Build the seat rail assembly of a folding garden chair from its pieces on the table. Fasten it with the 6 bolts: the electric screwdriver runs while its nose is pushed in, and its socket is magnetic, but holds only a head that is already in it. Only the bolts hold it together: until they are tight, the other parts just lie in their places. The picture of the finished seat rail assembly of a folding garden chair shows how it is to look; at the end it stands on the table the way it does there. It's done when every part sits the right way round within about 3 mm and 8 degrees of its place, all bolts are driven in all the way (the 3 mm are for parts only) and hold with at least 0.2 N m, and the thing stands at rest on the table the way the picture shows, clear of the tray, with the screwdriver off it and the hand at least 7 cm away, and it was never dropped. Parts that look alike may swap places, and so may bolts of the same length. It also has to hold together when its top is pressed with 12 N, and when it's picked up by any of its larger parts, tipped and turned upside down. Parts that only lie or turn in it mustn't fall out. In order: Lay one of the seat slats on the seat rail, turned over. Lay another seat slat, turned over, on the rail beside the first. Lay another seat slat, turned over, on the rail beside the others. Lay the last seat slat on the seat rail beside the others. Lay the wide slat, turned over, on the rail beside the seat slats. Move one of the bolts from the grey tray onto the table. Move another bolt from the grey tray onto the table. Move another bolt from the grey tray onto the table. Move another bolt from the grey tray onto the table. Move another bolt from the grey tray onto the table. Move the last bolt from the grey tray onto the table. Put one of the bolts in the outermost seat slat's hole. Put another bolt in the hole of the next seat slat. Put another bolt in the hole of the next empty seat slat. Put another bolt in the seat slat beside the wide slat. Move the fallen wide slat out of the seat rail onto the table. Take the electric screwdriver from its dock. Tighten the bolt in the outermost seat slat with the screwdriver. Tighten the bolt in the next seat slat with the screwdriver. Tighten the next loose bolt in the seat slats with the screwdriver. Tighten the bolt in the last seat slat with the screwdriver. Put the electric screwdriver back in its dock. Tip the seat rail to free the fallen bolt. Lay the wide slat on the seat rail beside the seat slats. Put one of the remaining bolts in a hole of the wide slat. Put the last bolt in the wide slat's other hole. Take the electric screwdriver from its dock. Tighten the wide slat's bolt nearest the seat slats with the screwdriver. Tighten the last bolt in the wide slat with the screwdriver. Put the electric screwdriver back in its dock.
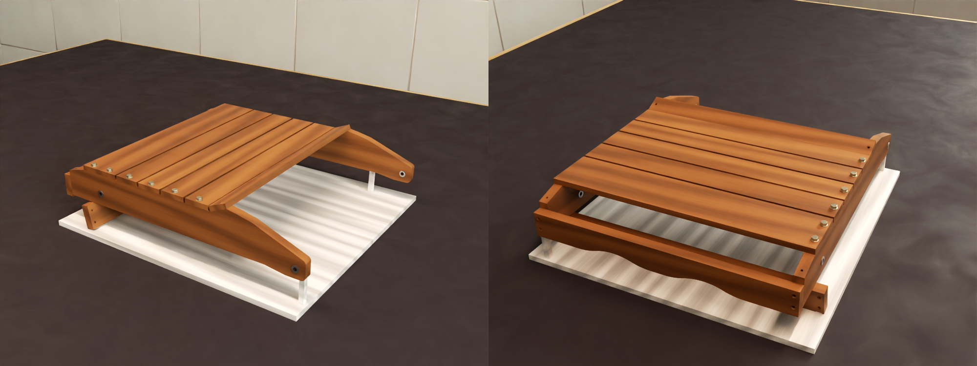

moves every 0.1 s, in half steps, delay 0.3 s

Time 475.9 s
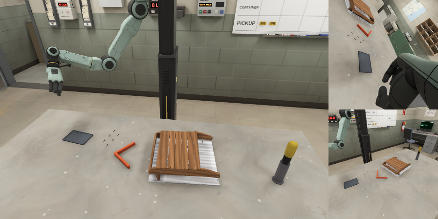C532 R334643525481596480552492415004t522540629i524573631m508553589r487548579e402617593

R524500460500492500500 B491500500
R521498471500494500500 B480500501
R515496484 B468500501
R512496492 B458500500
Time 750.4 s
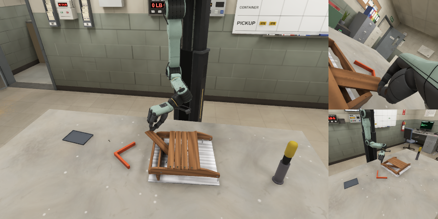C532 R482671475459588477422453459000t520549646i523561648m508554576r486552567e517635588

hold
hold
Rt501503500
hold
hold
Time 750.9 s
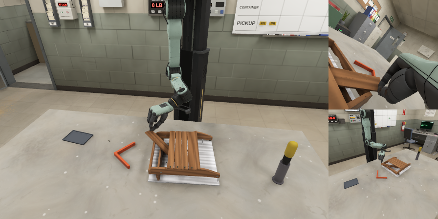C532 R482671475459588478422453459000t520549646i523561648m508554576r486552567e517635588

Rt501504499i501497499
hold
Ri501496499
Ri500496499
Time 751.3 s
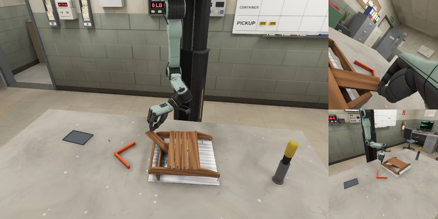C532 R482671475459588477422453459000t520549647i523561648m508554576r486552567e517635588

hold
Rt501504499i500496499
hold
hold
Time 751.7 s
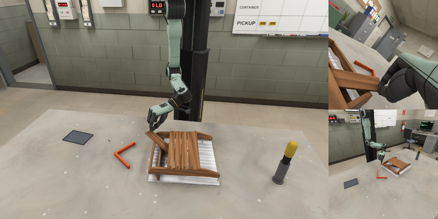C532 R482671475459588477422453459000t519549647i523561649m508554576r486552567e517635588

Rt501505499i501495498
hold
hold
hold
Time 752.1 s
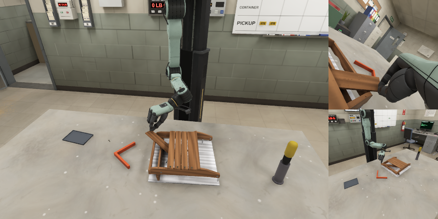C532 R482671475459588477422453459000t519550647i523561649m508554576r486552567e517635588

Ri501495498
hold
hold
hold
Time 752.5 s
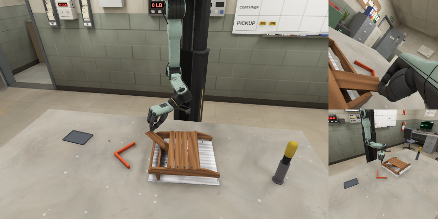C532 R482671475459588478422453459000t518550647i523561649m508554576r486552567e517635588

hold
hold
hold
hold
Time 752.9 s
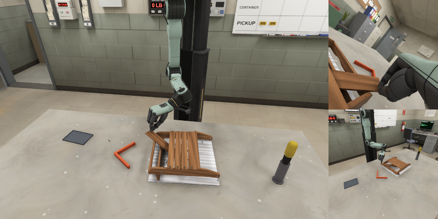C532 R482671475459588477422453459000t518550647i523560648m508554576r486552567e517635588

hold
hold
hold
hold
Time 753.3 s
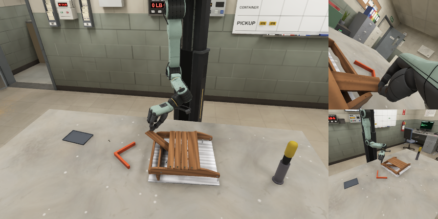C532 R482671475459588477422453459000t518550647i523560648m508554576r486552567e517635588

hold
hold
hold
hold
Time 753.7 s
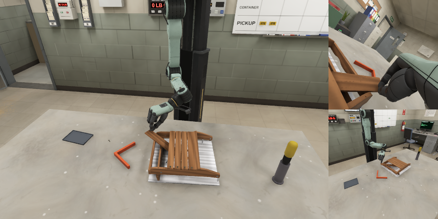C532 R482671475459588477422453459000t518550647i523560648m508554576r486552567e517635588

hold
hold
hold
hold
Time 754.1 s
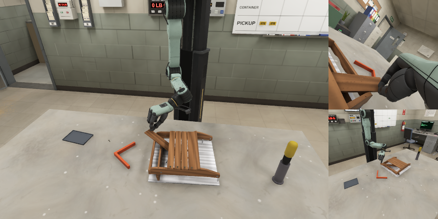C532 R482671475459588477422453459000t518550647i523560648m508554576r486552567e517635588

hold
hold
hold
hold
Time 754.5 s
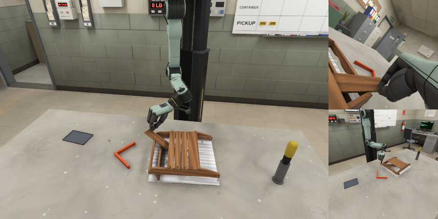C532 R482671475459588477422453459000t518550647i523560648m508554576r486552567e517635588

hold
hold
hold
hold
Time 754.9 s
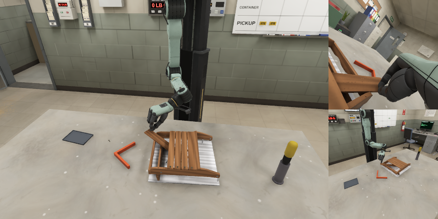C532 R482671475459588477422453459000t518550647i523560648m508554576r486552567e517635588

hold
hold
hold
hold
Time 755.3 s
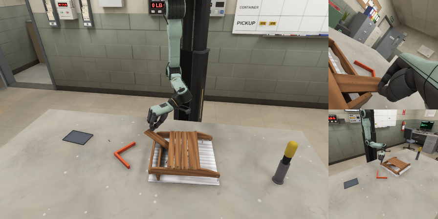C532 R482671475459588478422453459000t518550647i523560648m508554576r486552567e517635588

hold
hold
hold
hold
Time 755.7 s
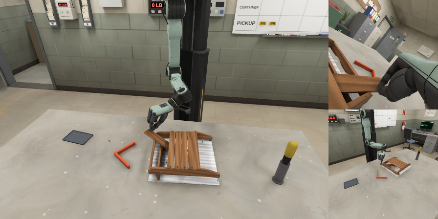C532 R482671475459588477422453459000t518550647i523560648m508554576r486552567e517635588

hold
hold
hold
hold
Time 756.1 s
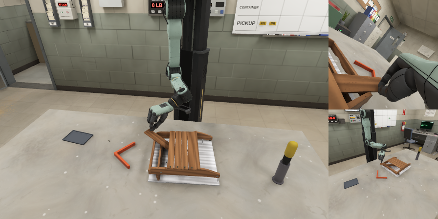C532 R482671475459588477422453459000t518550647i523560648m508554576r486552567e517635588

hold
hold
hold
hold
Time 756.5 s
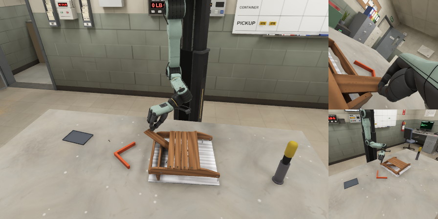C532 R482671475459588477422453459000t518550647i523560648m508554576r486552567e517635588

hold
hold
hold
hold
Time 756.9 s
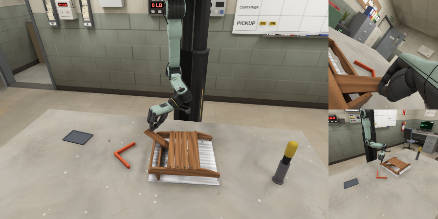C532 R482671475459588478422453459000t518550647i523560648m508554576r486552567e517635588

hold
hold
hold
R500498500
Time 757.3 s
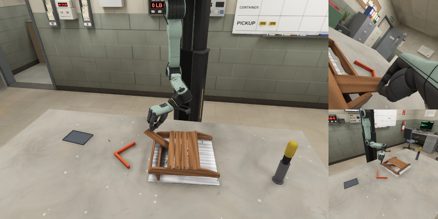C532 R482671475459588477422453459000t518550647i523560648m508554576r486552567e517635588

R500488500t502497500i499504501m500499502r500499502
R498476499501498498500t501479502i497522503m500499508r500499506
R495476496505488494500t503474502i497530502m500499508r500497511
R493482492510478488500t500470500i497530500m500500506
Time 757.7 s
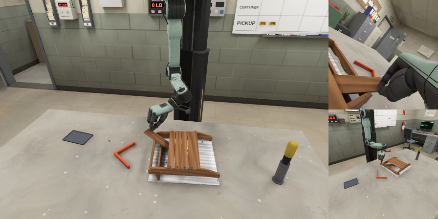C532 R482670475459588478422453459000t518550647i523560648m508554576r486552567e517635588

R492488491514472486500t500481499i499519499r500499506
R492490491514470486500m500500505
R492490491512470484500i500503500r500500501
R492490491514472483500
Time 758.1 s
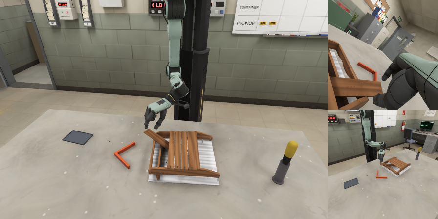C532 R482666474466591478423460450028t520524649i520589651m508553584r487549577e517635589

R490490490512472484500
R492492488511472486500
R493498492509480489500
R497506498505490494500
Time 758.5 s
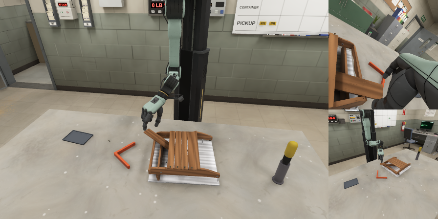C532 R481665472482597483433476430043t520514648i520598650m508553589r487549580e517635589

R498506499502496497500
hold
hold
hold
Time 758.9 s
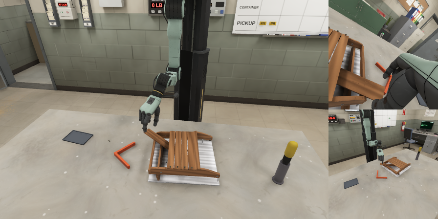C532 R480665470493599488443486419043t520514648i520598650m508553589r487549580e517635585

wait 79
R499506502500496500500
R495512503499494502500
R491518505499494502500
R491520505500494500500
